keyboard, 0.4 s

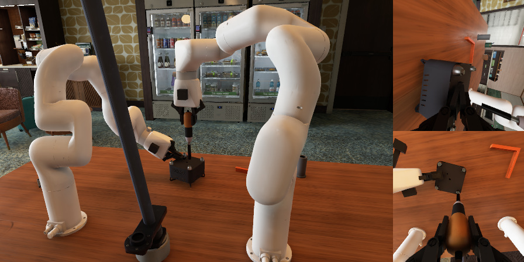R -38 283 965, 0 100 0, 94 0 -35, 34. L -96 484 1062, 86 46 -22, 45 -89 -11, 4. Camera 582, -1 33 94, 100 2 0

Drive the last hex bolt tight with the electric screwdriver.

R> x34 L> z2
